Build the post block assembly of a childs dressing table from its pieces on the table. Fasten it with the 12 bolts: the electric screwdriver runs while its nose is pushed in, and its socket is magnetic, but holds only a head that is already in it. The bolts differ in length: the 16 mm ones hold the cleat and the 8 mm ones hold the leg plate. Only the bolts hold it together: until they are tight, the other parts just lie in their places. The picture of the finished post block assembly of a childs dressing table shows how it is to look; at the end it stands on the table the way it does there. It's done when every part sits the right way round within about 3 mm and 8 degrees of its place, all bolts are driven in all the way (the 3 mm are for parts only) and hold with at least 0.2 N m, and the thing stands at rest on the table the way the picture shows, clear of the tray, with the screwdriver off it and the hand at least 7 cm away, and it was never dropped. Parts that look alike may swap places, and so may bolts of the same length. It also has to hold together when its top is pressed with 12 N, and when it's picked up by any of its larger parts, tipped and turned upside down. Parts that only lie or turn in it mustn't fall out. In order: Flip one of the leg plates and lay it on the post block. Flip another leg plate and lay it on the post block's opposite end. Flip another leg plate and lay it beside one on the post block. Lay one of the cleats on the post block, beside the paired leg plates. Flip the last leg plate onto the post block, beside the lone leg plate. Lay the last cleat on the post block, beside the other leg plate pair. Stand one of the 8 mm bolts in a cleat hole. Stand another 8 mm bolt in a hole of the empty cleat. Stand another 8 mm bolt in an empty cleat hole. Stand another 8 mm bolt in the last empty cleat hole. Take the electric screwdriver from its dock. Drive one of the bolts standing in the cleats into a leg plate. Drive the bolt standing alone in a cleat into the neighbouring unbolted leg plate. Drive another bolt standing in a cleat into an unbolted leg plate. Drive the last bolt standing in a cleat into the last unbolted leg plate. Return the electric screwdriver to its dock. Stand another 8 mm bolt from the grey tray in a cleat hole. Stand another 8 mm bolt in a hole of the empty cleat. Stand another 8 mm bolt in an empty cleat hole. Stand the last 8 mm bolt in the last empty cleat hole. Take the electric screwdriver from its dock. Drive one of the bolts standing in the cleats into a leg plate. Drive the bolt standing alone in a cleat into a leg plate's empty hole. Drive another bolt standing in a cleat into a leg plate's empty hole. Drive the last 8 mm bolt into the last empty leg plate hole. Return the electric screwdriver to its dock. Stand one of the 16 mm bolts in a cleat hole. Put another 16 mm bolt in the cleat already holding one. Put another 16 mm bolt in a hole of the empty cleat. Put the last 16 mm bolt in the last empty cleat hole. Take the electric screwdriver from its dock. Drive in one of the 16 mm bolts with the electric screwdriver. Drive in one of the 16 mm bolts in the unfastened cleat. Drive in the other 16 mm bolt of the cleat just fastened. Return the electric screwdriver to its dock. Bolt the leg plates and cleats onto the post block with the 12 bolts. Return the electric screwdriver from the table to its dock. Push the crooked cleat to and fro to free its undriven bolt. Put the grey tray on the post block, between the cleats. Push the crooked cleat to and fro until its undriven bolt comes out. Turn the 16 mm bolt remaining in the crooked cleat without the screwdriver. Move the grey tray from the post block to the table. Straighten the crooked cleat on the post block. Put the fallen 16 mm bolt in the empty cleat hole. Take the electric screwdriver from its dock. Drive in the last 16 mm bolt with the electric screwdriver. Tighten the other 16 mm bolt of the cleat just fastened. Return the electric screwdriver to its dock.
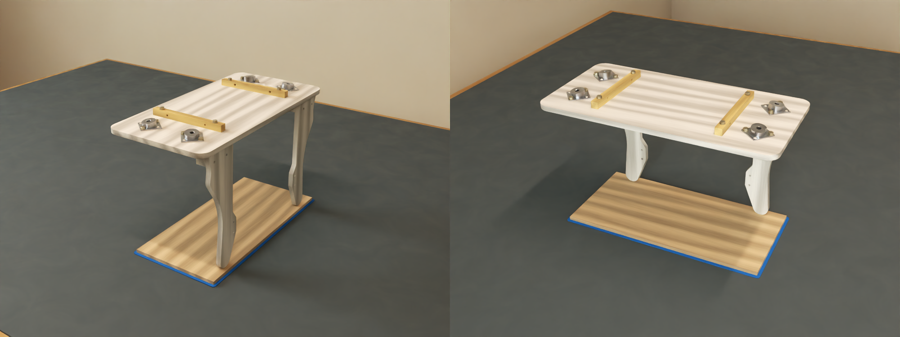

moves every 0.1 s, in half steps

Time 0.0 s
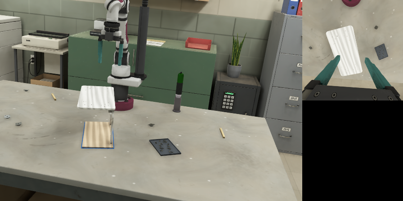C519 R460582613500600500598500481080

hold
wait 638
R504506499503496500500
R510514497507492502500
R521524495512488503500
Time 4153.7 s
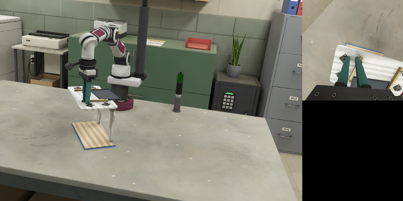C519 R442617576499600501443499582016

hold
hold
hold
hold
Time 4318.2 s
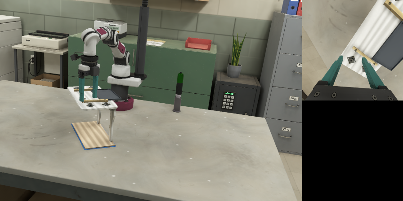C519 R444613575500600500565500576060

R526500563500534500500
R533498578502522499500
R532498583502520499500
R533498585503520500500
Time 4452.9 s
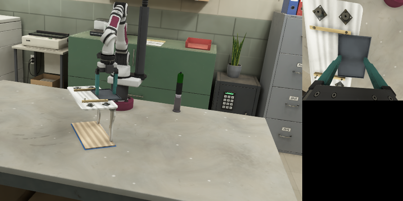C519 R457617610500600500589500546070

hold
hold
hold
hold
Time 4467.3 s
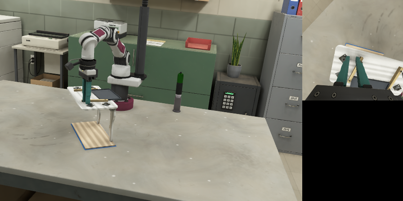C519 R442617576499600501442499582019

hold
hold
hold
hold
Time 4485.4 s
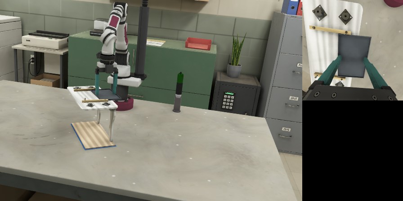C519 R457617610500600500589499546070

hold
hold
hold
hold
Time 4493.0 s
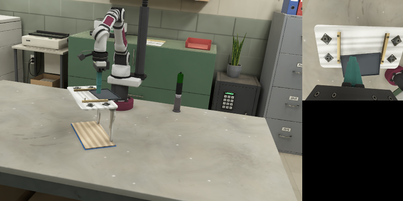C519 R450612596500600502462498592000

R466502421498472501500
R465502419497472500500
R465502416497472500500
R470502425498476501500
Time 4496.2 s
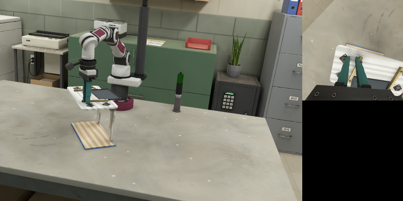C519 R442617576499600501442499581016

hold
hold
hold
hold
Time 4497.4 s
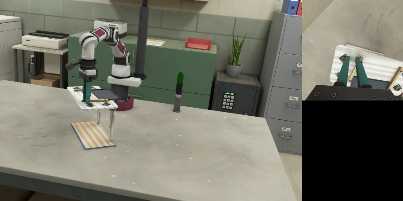C519 R442617576499600501442499581018

hold
hold
hold
hold
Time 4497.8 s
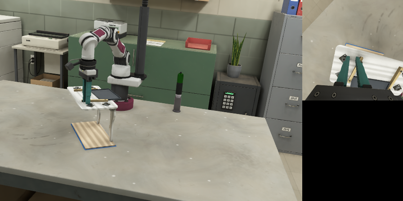C519 R442617576499600501442499581018

hold
hold
hold
hold
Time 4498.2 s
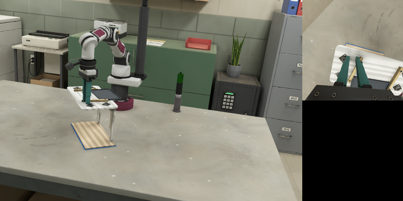C519 R442617576499600501442499581018

hold
hold
hold
hold
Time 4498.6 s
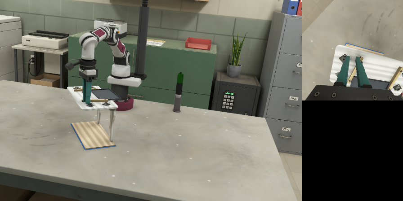C519 R442617576499600501442499581018

hold
hold
hold
hold
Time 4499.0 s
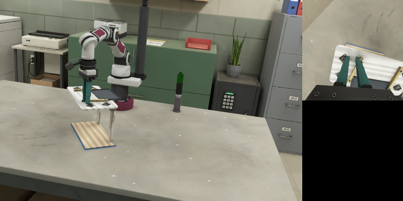C519 R442617576499600501442499581018

hold
hold
hold
hold
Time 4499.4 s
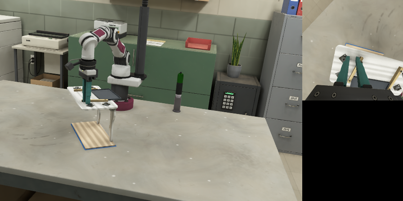C519 R442617576499600501442499581019

hold
hold
hold
hold
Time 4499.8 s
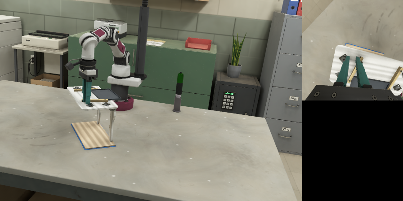C519 R442617576499600501442499581019

hold
hold
R500500497
R499500498
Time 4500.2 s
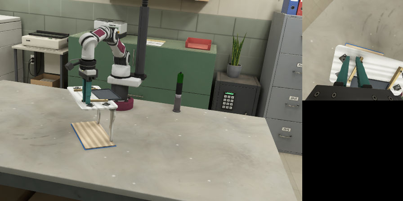C519 R442617576499600501442499581019

hold
R497500500
hold
hold
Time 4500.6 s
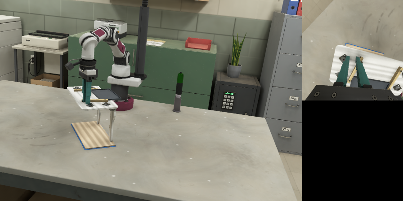C519 R442617576499600501442499581019

hold
hold
hold
hold
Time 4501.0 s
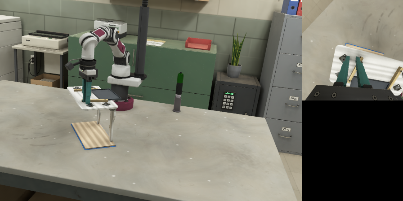C519 R442617576499600501442499581019

hold
hold
hold
hold
hold
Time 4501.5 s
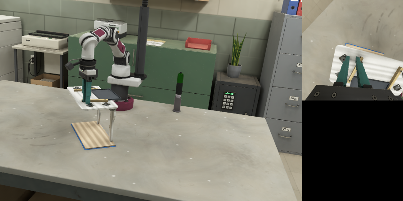C519 R442617576499600501442499581019

hold
hold
hold
hold
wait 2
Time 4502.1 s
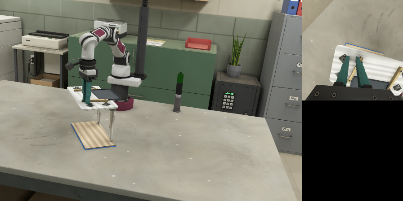C519 R442617576499600501442499581019

hold
hold
hold
hold
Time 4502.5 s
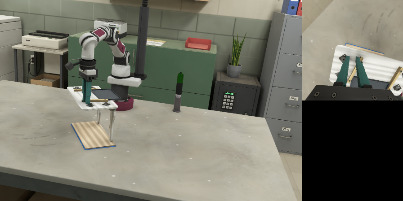C519 R442617576499600501442499581019

hold
hold
hold
hold
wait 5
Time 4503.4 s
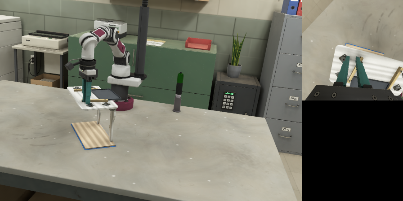C519 R442617576499600501442499581019

hold
hold
hold
hold
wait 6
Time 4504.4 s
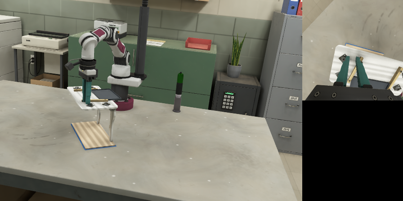C519 R442617576499600501442499581019

hold
hold
hold
hold
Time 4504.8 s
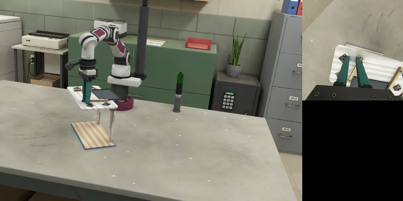C519 R442617576499600501442499581019

hold
hold
hold
hold
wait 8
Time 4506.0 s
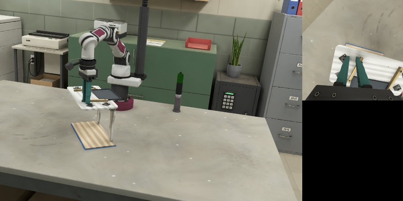C519 R442617576499600501442499581019

hold
hold
hold
hold
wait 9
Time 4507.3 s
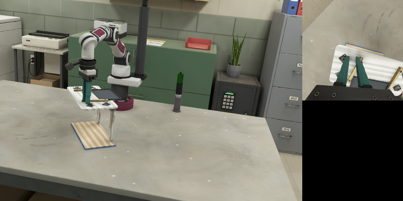C519 R442617576499600501442499581019

hold
hold
hold
hold
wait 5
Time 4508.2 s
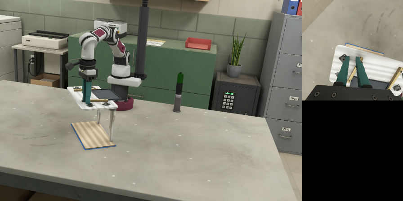C519 R442617576499600501442499581019

hold
hold
hold
hold
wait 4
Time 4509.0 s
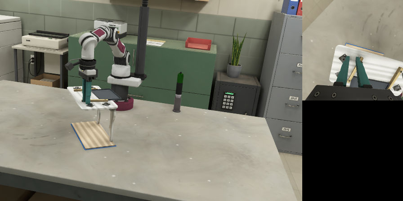C519 R442617576499600501441499581019

hold
hold
hold
hold
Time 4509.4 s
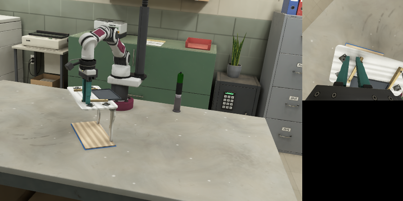C519 R442617576499600501441499581019

hold
hold
hold
hold
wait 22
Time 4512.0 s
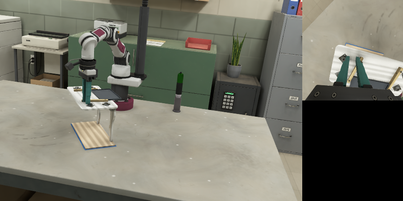C519 R442617576499600501441499581019

hold
hold
hold
hold
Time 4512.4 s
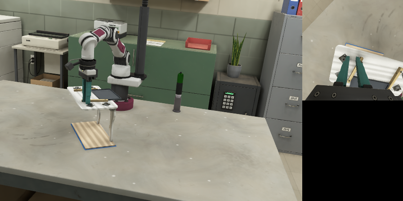C519 R442617576499600501441499581019

hold
hold
hold
hold
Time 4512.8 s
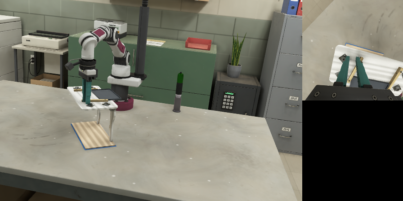C519 R442617576499600501441499581019

hold
hold
hold
hold
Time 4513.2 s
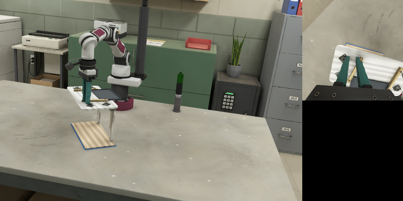C519 R442617576499600501441499581019

hold
hold
hold
hold
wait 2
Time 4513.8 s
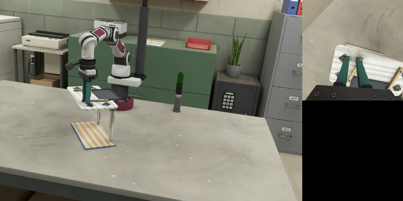C519 R442617576499600501441499581019

hold
hold
hold
hold
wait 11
